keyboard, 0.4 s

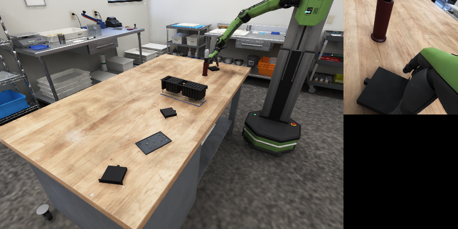R 381 579 1745, 10 97 -21, -92 1 -40, 69, tips 15 -10 124, 15 104 124, 6 44 75, -10 40 66. Base. Camera 606, 0 54 84, 100 0 0

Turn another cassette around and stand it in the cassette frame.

> f8 i2 e1 j1
